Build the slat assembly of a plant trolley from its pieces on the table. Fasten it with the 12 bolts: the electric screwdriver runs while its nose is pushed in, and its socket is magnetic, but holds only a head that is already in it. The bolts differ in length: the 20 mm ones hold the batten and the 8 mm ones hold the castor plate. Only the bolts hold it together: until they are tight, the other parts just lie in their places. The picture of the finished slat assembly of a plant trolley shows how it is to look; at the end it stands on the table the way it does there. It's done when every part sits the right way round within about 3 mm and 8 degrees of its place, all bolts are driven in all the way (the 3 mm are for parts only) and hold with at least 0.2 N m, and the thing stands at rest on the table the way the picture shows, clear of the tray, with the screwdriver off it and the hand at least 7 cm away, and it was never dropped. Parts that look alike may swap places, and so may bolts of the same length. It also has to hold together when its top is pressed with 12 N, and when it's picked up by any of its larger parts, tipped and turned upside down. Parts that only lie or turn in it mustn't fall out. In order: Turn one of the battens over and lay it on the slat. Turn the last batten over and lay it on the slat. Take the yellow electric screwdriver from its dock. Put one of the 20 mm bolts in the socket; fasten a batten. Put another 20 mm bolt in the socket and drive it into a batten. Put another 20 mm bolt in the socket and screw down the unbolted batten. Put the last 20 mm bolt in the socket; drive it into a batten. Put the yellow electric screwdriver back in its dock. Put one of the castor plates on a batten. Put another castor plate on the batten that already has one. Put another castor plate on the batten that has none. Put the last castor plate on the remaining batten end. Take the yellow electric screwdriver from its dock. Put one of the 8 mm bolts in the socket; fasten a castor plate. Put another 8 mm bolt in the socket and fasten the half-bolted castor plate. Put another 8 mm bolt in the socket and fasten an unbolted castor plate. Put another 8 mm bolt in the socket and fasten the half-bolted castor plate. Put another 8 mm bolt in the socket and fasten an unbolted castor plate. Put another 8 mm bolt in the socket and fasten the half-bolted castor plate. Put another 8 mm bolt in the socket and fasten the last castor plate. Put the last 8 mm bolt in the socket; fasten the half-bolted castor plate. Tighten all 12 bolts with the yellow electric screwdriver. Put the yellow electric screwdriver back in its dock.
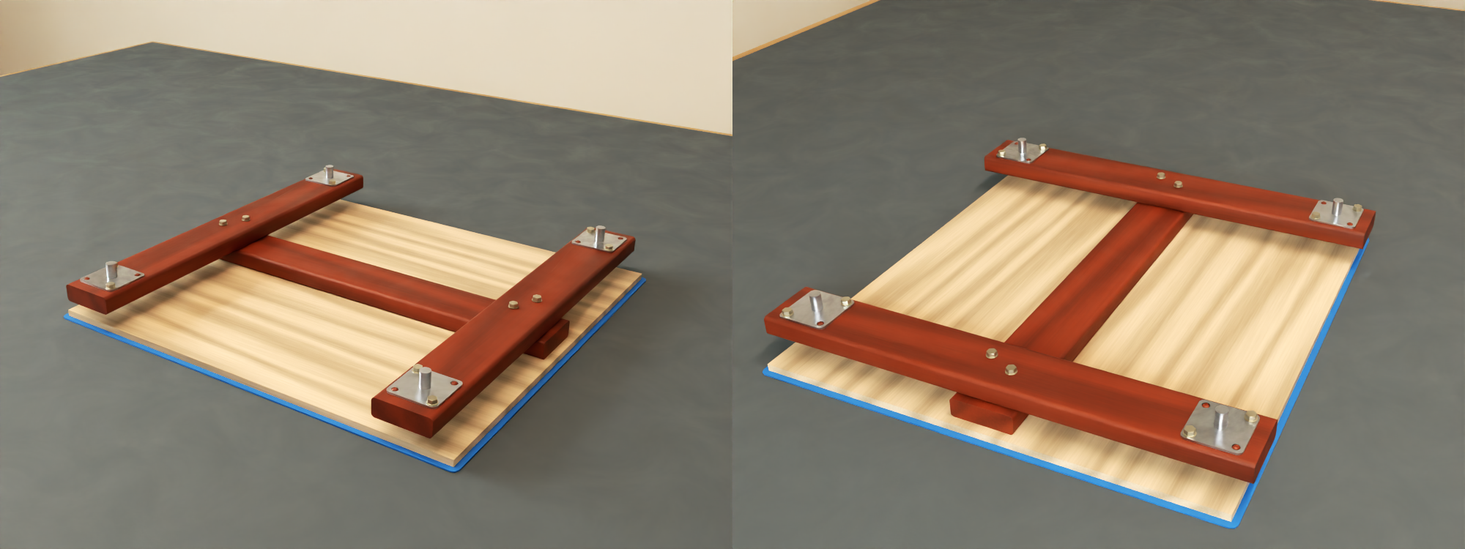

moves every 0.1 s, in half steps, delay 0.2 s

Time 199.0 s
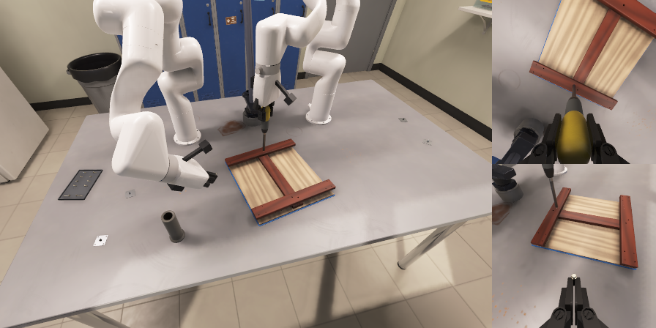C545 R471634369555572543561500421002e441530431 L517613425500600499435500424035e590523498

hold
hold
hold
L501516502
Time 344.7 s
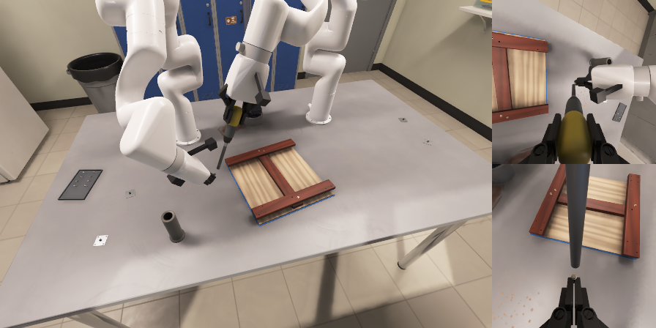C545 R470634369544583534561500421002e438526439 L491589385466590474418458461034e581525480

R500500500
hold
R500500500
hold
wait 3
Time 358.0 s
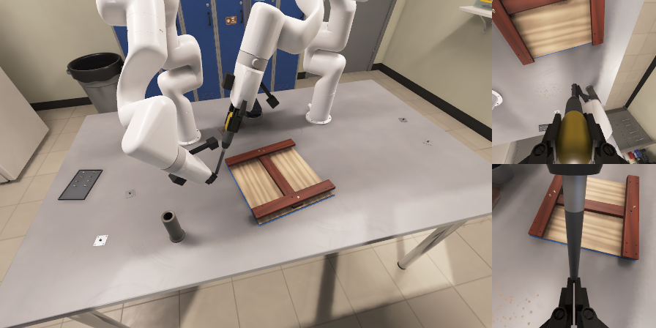C545 R471633369544583534560500420002e438526439 L489593383467590474520480404034e579526478

hold
L500500500
hold
hold
hold
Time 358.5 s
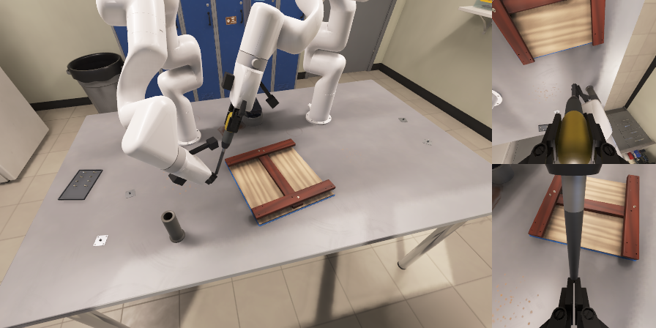C545 R471634369544583534560500420002e438526439 L489593383467591474519479404034e579526478

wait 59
R500500500500500500514
R500500500500500500503
hold
R498500499 L500496500
R495502496 L502492501
R489504493 L506488500498502499500
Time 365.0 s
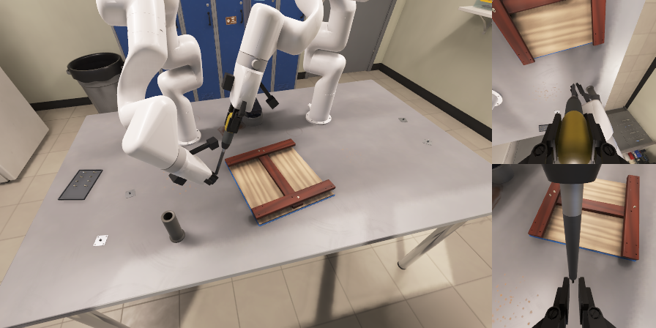C545 R471633369544583534561500420017e438526439 L489594383467591474519479404034e579526478

R486504490 L513488499499504498500
R485504488 L527488493500510492500
R485502488 L541492486499518487500
R486502490e510504492 L558498479500526484500
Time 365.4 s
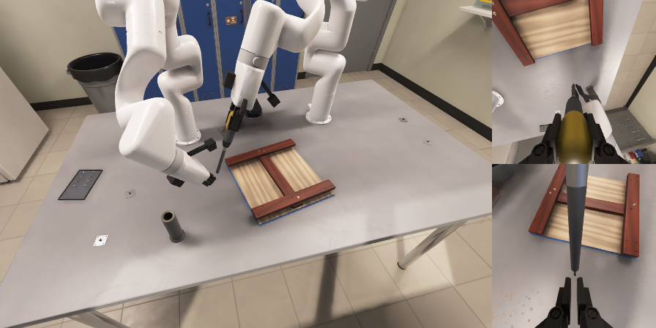C545 R469634368544583534561500420008e439527438 L491592383467591474517479404034e580525479

R489502493 L571506474501534480500
L583510469503540476500
R499500498 L593512465503544474500
L593510463505546474500
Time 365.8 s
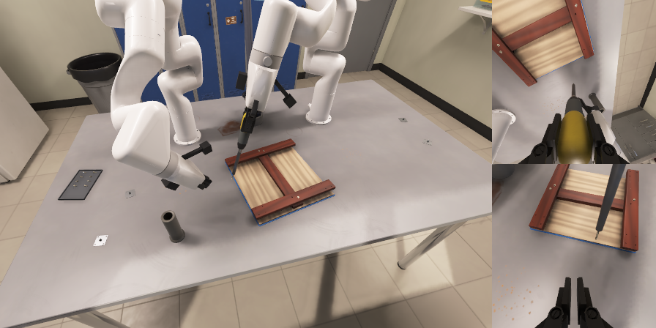C545 R466635366544583534561500420008e440527436 L502592379474595480496478403035e581526478

L589512462509548475500
L582516465508544479500
L578520465509540482500
L559524473508532486500
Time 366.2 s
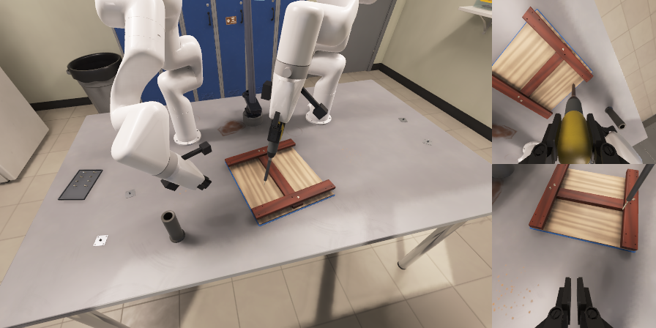C545 R466635366544583534560500420008e440528436 L522595372488599490460486410035e580527471

L543528481507524489500
L526530488504516495500
L514528494501508496500
L502520499
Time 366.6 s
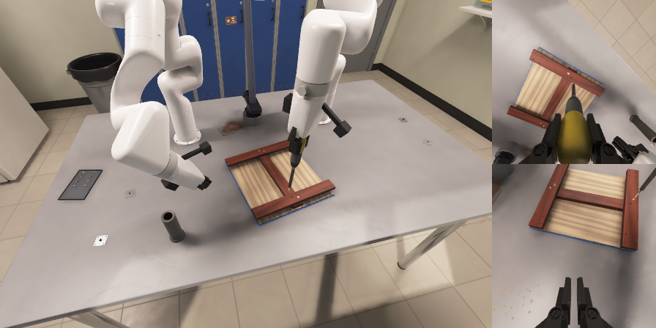C545 R466635366544583534561500420008e440528436 L536600366498600498437497422034e580530464

L498512501
L500508500
L500504500
hold
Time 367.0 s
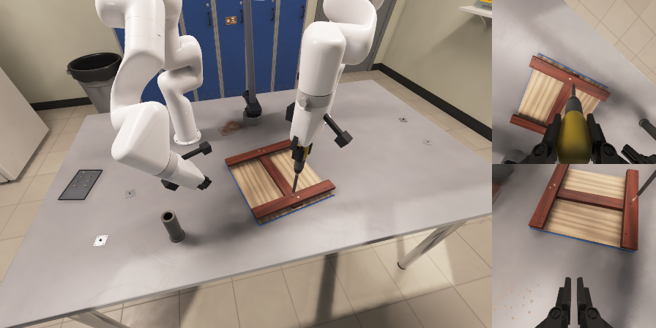C545 R466635366544583534561500420008e440528436 L538605365499600499435499424034e579531463

hold
hold
hold
hold
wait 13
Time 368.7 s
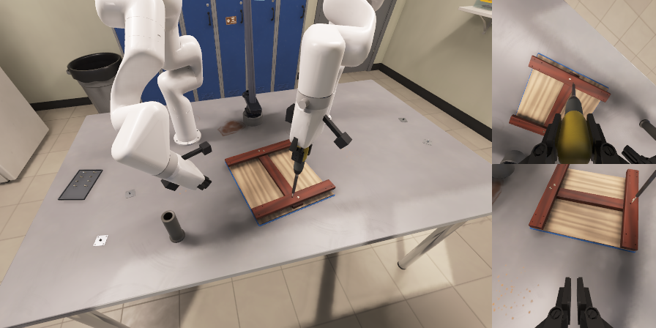C545 R466635366544583534561500420008e440528436 L538606365499600499435499424034e579531463

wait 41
L500500500
hold
L499502502
L499504502
L499506502
L500504500
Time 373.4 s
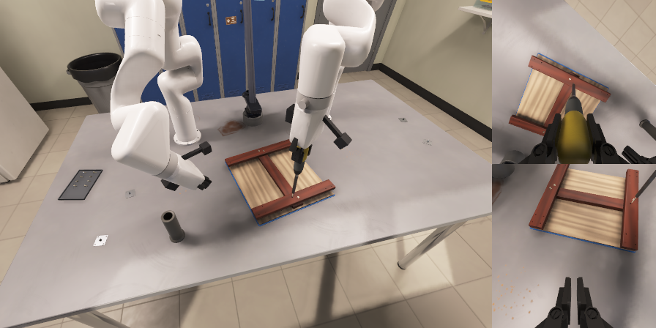C545 R466635366544583534561500420008e440528436 L538606365499600499435499424034e579531463

L500502500
L500500500
L500500500
hold
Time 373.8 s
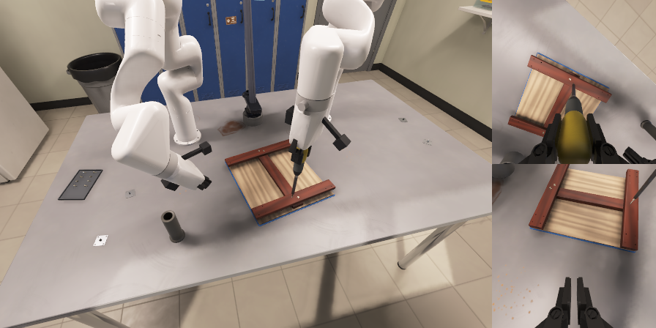C545 R466635366544583534561500420008e440528436 L537608365499600499435499424034e579531463

hold
hold
hold
hold
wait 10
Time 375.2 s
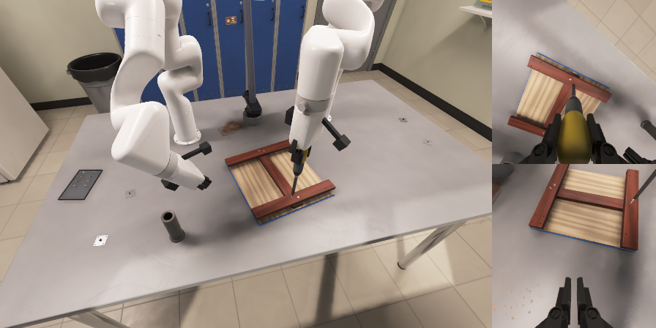C545 R466635366544583534561500420008e440528436 L537608365499600499435499424034e579531463

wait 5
L500502500
L500506500
L499510502
L499512502
L500508500
